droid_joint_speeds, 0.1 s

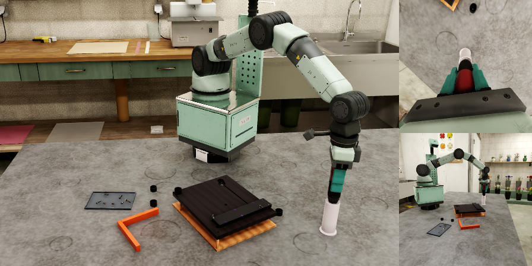R joints -67 60 7 64 -7 57 -41, 203 558 162, -1 -1 -100, -90 -44 1, 34. Camera 1141 840 712, -71 -58 -40, -63 78 0

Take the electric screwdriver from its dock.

[0.01, -0.14, 0.02, -0.01, 0.01, 0.15, 0.00, 0.75]
